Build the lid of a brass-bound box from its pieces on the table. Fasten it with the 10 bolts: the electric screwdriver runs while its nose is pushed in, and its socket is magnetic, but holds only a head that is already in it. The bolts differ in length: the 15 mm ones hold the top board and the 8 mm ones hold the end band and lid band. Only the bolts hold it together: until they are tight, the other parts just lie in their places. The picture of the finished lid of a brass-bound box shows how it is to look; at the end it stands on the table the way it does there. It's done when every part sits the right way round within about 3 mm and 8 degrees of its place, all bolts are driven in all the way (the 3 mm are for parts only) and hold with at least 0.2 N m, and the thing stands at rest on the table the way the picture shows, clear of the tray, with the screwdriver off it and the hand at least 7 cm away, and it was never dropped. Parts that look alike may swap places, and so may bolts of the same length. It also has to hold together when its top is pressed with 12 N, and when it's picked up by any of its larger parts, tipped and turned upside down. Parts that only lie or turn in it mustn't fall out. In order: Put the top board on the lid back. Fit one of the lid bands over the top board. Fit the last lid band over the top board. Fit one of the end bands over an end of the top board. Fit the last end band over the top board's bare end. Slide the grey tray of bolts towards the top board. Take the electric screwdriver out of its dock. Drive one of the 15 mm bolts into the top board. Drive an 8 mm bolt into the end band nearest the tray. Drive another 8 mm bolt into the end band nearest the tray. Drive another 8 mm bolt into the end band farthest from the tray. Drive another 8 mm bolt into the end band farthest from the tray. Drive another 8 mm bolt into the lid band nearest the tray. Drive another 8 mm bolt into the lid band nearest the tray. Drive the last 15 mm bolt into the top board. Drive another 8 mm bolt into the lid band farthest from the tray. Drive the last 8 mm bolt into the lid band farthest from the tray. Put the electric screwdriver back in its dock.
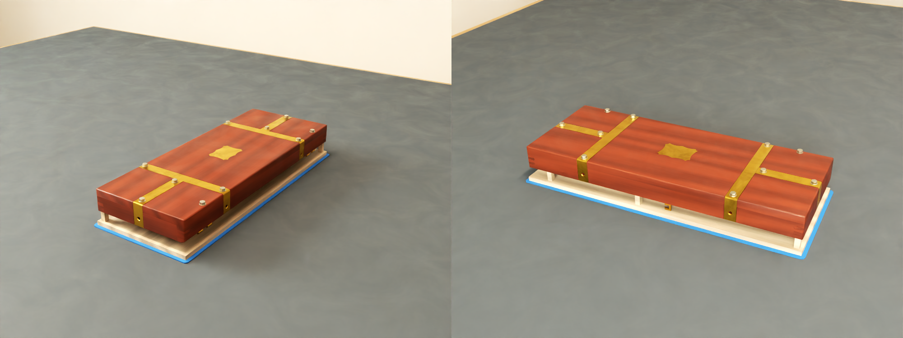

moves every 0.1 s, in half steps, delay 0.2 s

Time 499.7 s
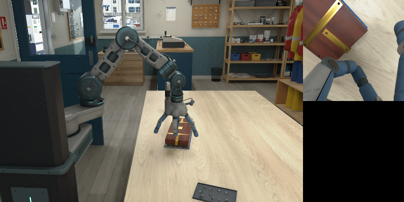C516 R528624544500600500479500402000t500495657i596500656m500507657r403500656e474511539

R498512542t500509495i501500500m500486492
R497512544t500507496m500488493r499500500
R496512542t500507497i501500499m500490495
R497514538t500506497i502500499m500491495r497500499
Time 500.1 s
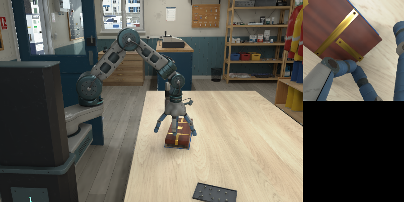C516 R528626553500600499479500402000t500494657i597500657m500507658r404500656e474514544

R499514528i504500498m500492496r496500498
R501514516t500505498i507500496m500493496r493500496
R501512504t500504498i508500495r491500495
R500512500i508500495m500493497r492500495
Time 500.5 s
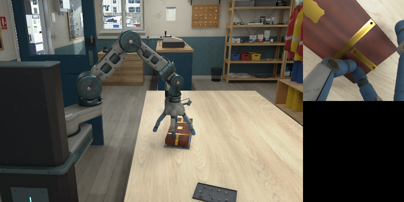C516 R527630559500600499479499402000t500494658i600500655m500508658r400500655e475516547

R500510500i508500496m500493497r492500495
Ri507500496r494500496
Rt500504498i505500497m500494497r494500497
Rt500503499i504500497r495500497
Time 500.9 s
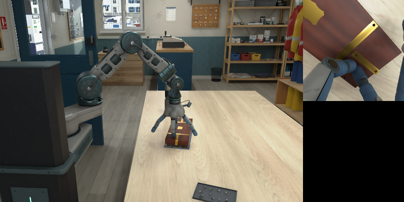C516 R527631559500600500479500402000t500494657i610500649m500507658r390500649e476517547

Ri504500497m500496498r496500497
Ri504500497r496500497
Rt500502499i503500497r495500496
Ri503500498m500497498r495500496
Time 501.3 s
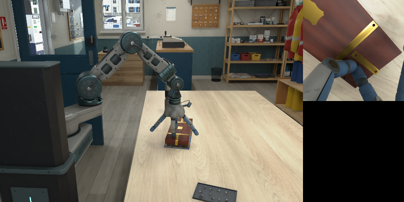C516 R527631559500600500479500402000t500494658i615500645m500507658r384500645e476517547

Ri503500498
Rm500496498
Rr499500499
Ri499500500m500495498
